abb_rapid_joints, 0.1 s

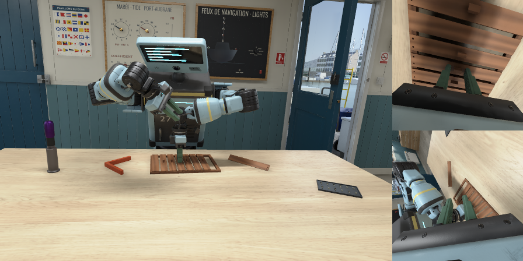R joints 129 19 -77 60 134 -89 -3, 575 -19 1033, -33 68 -66, 64 -36 -68, 24. L joints 130 13 -104 114 91 -76 14, 383 2 788, -1 2 -100, 100 6 -1, 32. Torso joints 310. Base. Camera 1498 -50 1194, -97 11 -23, 10 99 4
T_ROB_R: MoveAbsJ [129.5,19.0,-76.7,60.0,133.8,-89.3,-2.6], vmax, fine, tool0;
T_ROB_R: g_MoveTo 23.8;
T_ROB_L: MoveAbsJ [129.6,12.7,-104.4,113.9,91.3,-76.5,13.9], vmax, fine, tool0;
T_ROB_L: g_MoveTo 31.7;
Set_torso [310.4];
Set_base [0.0,0.0,0.0];

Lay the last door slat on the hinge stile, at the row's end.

T_ROB_L: MoveAbsJ [129.7,12.8,-104.3,114.0,91.5,-76.6,13.9], vmax, fine, tool0;
Set_base [0.1,0.0,0.0];
